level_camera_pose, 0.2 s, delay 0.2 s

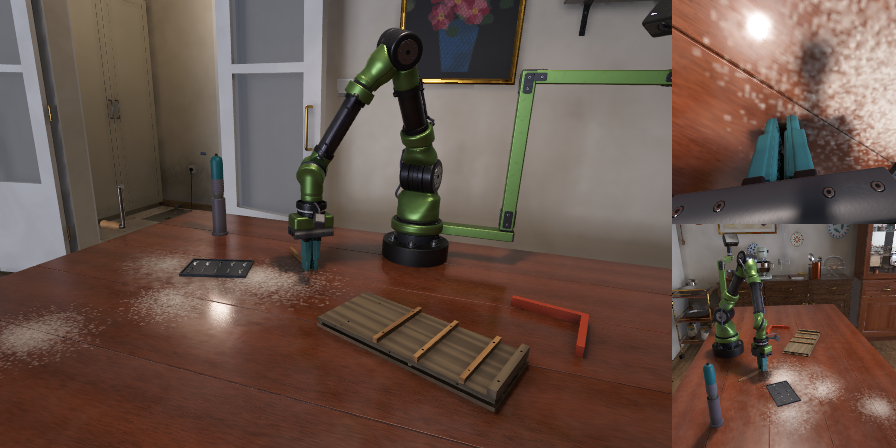R -50 359 901, -1 100 0, -91 -1 -42, 9. Camera 371, 1 27 96, 100 -3 0
R487590475499600500409499458009

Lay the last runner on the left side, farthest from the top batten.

R487589475499600500409499458007
